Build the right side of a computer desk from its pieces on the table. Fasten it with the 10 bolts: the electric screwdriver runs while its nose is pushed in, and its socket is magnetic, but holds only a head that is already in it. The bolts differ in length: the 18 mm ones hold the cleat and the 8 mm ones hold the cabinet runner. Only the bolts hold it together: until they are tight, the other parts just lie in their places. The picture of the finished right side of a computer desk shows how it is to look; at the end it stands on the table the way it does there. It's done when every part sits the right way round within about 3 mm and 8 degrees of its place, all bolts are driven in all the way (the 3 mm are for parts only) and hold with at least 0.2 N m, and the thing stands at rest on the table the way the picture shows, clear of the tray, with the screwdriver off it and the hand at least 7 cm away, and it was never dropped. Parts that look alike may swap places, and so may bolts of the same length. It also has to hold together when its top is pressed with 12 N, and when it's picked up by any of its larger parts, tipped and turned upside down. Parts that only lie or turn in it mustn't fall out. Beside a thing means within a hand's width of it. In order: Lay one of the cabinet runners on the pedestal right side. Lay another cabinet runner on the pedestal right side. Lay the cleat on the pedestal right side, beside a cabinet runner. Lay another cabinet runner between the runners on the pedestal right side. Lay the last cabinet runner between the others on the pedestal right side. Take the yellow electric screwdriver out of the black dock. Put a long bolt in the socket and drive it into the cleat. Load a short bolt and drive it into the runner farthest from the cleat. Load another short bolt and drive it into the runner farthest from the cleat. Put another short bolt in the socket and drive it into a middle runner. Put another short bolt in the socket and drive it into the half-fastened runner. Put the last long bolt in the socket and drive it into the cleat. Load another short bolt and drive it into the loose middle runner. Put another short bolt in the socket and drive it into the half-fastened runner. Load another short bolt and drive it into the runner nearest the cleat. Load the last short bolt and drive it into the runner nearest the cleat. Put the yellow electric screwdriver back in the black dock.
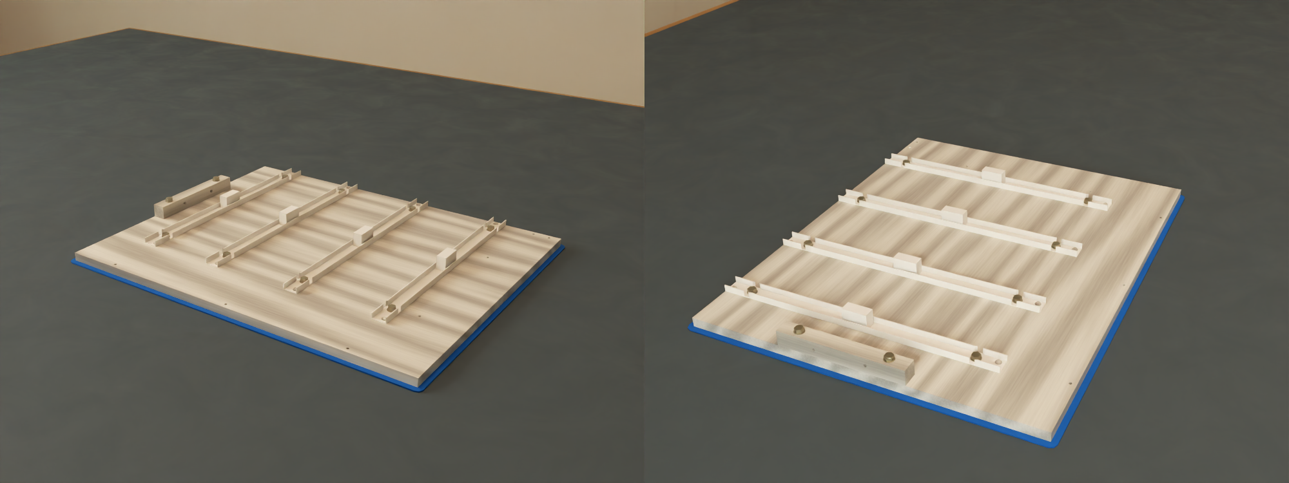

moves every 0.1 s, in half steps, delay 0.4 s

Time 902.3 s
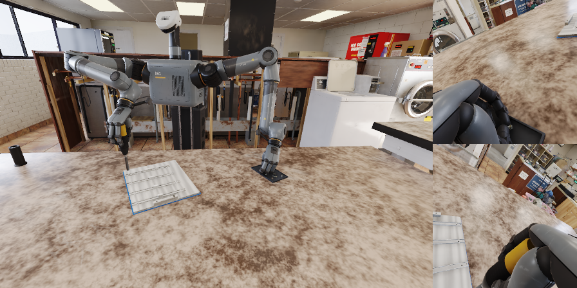C522 R406575445501600496472496404027t517527623i526570625m506570624r486542556e335502508 L556618459471596501511502599000t517461606i524449608m506456573r487460565e563493516

Ri500483495m499483493 Lr500500499
Ri500483495m499483493
Ri500483495m499483493
Ri500483495m499483493
Ri500483495m499483493
Ri500483495m499483493
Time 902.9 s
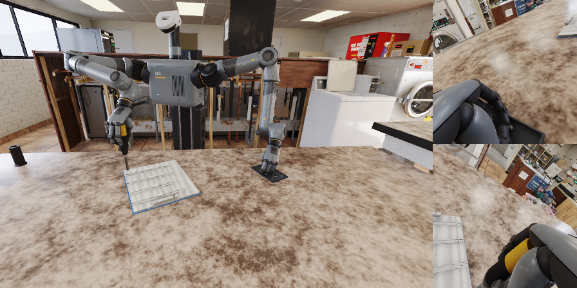C522 R406575445501600496472496404027t517527623i526570625m506570624r486542556e335502508 L556618459471596501511502599000t517461607i524449608m506456570r487459562e563493516

Ri500483495m499483493
Ri500483495m499483493
Ri500483495m499483493
Ri500483495m499483493
Ri500483495m499483493
Ri500483495m499483493
Ri500483495m499483493
Ri500483495m499483493
Ri500483495m499483493
Ri500483495m499483493
Ri500483495m499483493
Ri500483495m499483493
Ri500483495m499483493
Ri500483495m499483493
Ri500483495m499483493
Ri500483495m499483493
Ri500483495m499483493
Ri500483495m499483493
Ri500483495m499483493
Ri500483495m499483493
Ri500483495m499482493
Ri500483495m499482493
Ri500483495m499483493
Ri500483495m499483493
Ri500483495m499483493
Ri500483495m499483493
Ri500483495m499483493
Ri500483495m499483493
Ri500483495m499483493
Ri500483495m499483493
Ri500483495m499483493
Ri500483495m499483493
Ri500483495m499483493
Ri500483495m499483493
Ri500483495m499483493
Ri500483495m499483493
Ri500483495m499483493
Ri500483495m499483493
Ri500483495m499483493
Ri500483495m499483493
R503496499i500483495m499483493 L502500501
R513492500i500483495m499483493 L502486501
R526486501500498500500i500483495m499483493 L500468500t501499500
R542478505500496500500i500483495m499483493 L487450500505502504500
R556470507500494500500i500483495m499483493 L470444499510504512500
R571464510497492501500i500483495m499483493 L444458493518506522500
R578460509497492501500i500483495m499483493 L421474488525510532500
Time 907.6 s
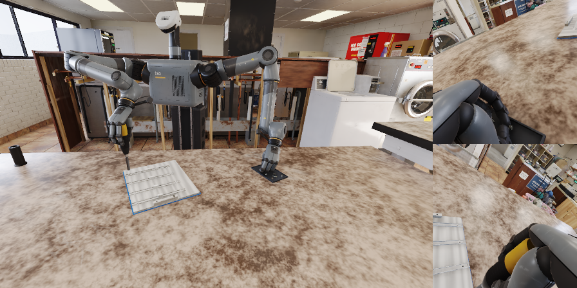C522 R409574445501600496472497404027t517527623i526570625m506570624r486542556e336502506 L556615459471596502511502599000t517461607i524449609m506456570r487459562e562491519

R581456504500494500500i500483495m499483493 L409484487529510536500
R581456502500494500500i500483495m499483493 L404486487534510536500
R581460504500492500500i500483495m499483493 L403486489534512534500
R577462506498492499500i500483495m499483493 L404486491534512534500
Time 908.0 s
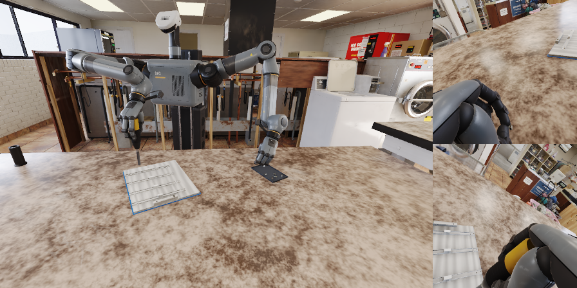C522 R423567447501600495477495403027t517527623i526570625m506570624r486542556e345499499 L544605458458589515517492598000t517461607i524449609m506456570r487459562e561487520

R578462504498492499500i500483495m499483493 L402484490534510534500
R579462503498492499500i500483495m499483493 L399484489535510533500
R578462504500492500500i500483495m499483493 L397486488536510531500
R579462507500492500500i500483495m499483493 L395488487536510531500
